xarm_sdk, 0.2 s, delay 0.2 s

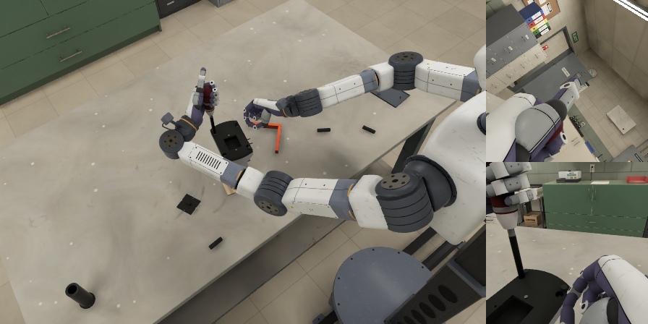R 612 232 214, 14 64 -75, 99 -2 16, 0, tips 18 41 106, 19 52 107, 6 44 68, -10 42 60, -21 40 55. L 643 280 386, -35 -92 19, -93 33 -15, 0, tips 69 -93 79, 22 -38 76, 5 -34 70, -11 -30 63, -29 -43 73. Base. Camera -72 685 1165, 49 -30 -81, -59 -80 -6
right.set_servo_cartesian([612.0, 232.2, 213.5, 167.8, -39.7, 96.7])
right.set_gripper_position(0)
right.move_thumb(17.6, 41.5, 105.8)
right.move_index(19.1, 52.5, 107.1)
right.move_middle(6.0, 43.8, 67.7)
right.move_ring(-9.7, 41.8, 60.0)
right.move_little(-20.9, 40.4, 54.7)
left.set_servo_cartesian([642.7, 279.6, 385.7, -39.1, -76.0, 109.1])
left.set_gripper_position(0)
left.move_thumb(69.1, -93.2, 78.9)
left.move_index(21.5, -38.3, 75.8)
left.move_middle(5.0, -33.8, 69.7)
left.move_ring(-11.0, -29.5, 62.7)
left.move_little(-28.6, -42.5, 72.9)
base.move(0.0, 0.0, 0.0)

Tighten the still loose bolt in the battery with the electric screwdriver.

right.set_servo_cartesian([610.9, 231.5, 214.1, 167.7, -39.7, 96.8])
right.move_thumb(17.5, 42.1, 105.6)
right.move_index(19.2, 52.0, 106.4)
right.move_middle(5.9, 43.9, 68.0)
right.move_ring(-9.7, 41.7, 59.4)
right.move_little(-20.6, 40.4, 54.8)
left.set_servo_cartesian([641.7, 279.1, 406.3, -39.4, -76.3, 109.4])
left.move_thumb(63.6, -95.9, 79.6)
left.move_index(21.6, -38.6, 72.5)
left.move_middle(5.4, -36.2, 63.8)
left.move_ring(-11.9, -31.9, 58.3)
left.move_little(-28.7, -42.8, 71.5)
base.move(0.0, -0.1, 0.0)
